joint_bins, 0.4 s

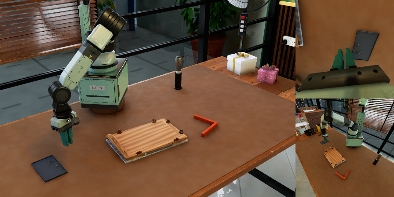R joints 60 59 -46 107 -116 -45 -117, -30 -497 100, 1 0 -100, -44 -90 -1, 11. Camera 485 -1601 875, -14 88 -45, 99 15 -2

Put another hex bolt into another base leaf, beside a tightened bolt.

157 154 134 96 133 124 129 31
